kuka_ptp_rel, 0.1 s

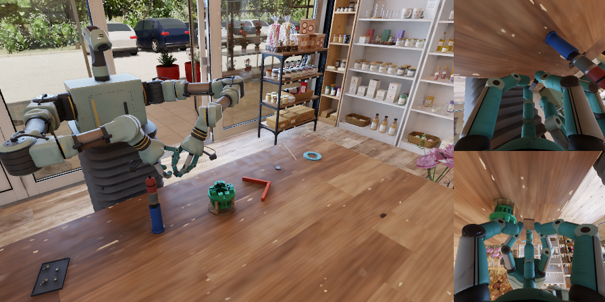R joints 87 21 -85 112 -111 72 101, 428 87 942, 1 56 -83, -86 43 28, 38, tips 0 -27 132, 23 13 132, -23 13 133. L joints 98 51 -104 116 -86 64 12, 430 123 916, -6 -53 -85, 90 -40 19, 15, tips 0 19 147, 6 -4 141, -16 -12 146. Torso joints 308. Base. Camera 1252 -254 1460, -72 52 -46, 59 81 -1

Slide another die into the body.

R: PTP_REL {A1 0.98, A2 1.76, A3 0.12, A4 2.28, A5 0.26, A6 1.14, A7 0.27}
R: GRIP(37.5)
L: PTP_REL {A1 0.78, A2 -0.55, A3 -0.58, A4 -0.56, A5 -0.86, A6 0.97, A7 2.50}
L: GRIP(0.0)
